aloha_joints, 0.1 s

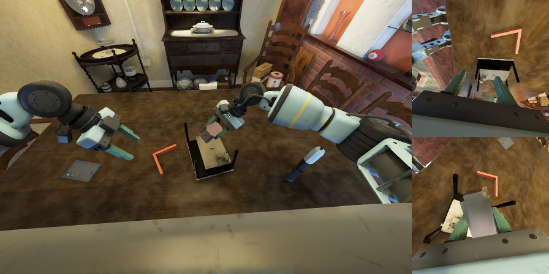R joints 89 34 -76 90 -82 65 -88, 518 -56 221, -1 60 -80, 67 60 44, 50. L joints 103 65 -84 118 107 -70 -39, 413 214 279, 0 -47 -88, 100 0 0, 63. Torso joints 477. Base. Camera 142 -5 633, 64 -4 -77, -6 -100 0
[1.796, 1.131, -1.470, 2.064, 1.864, -1.225, -0.688, 0.57, 1.555, 0.586, -1.326, 1.575, -1.425, 1.131, -1.540, 0.45, 0.477, 0.000, 0.000, 0.000]

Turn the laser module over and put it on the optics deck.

[1.887, 1.136, -1.503, 2.086, 1.760, -1.446, -0.624, 0.57, 1.614, 0.489, -1.412, 1.431, -1.531, 1.254, -1.860, 0.36, 0.477, 0.000, 0.000, 0.000]
